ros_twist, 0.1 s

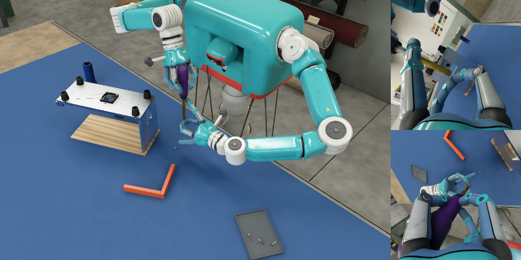R 426 113 259, 10 40 -91, -85 -43 -29, 24, tips 0 -22 121, 16 0 118, 0 15 118, -20 0 120. L 428 117 127, 8 -100 0, -97 -8 -22, 0, tips 0 3 111, 81 0 120, 0 -4 110, -81 0 120. Base. Camera 1054 800 910, -53 -53 -66, -71 70 1

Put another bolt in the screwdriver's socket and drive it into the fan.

right_twist: {linear: {x: -0.001, y: -0.013, z: 0.026}, angular: {x: 0.00, y: 0.00, z: 0.00}}
right_gripper: {position: 0.009}
right_thumb: {thumb_x: 0.000, thumb_y: 0.000, thumb_z: 0.000}
right_index: {index_x: 0.000, index_y: 0.000, index_z: 0.000}
right_middle: {middle_x: 0.000, middle_y: 0.000, middle_z: 0.000}
right_ring: {ring_x: 0.000, ring_y: 0.000, ring_z: 0.000}
left_twist: {linear: {x: 0.000, y: 0.000, z: 0.000}, angular: {x: 0.00, y: 0.00, z: 0.00}}
left_gripper: {position: 0.000}
left_thumb: {thumb_x: 0.000, thumb_y: 0.000, thumb_z: 0.000}
left_index: {index_x: 0.000, index_y: 0.000, index_z: 0.000}
left_middle: {middle_x: 0.000, middle_y: 0.000, middle_z: 0.000}
left_ring: {ring_x: 0.000, ring_y: 0.000, ring_z: 0.000}
cmd_vel: {linear: {x: 0.000, y: 0.000}, angular: {z: 0.00}}
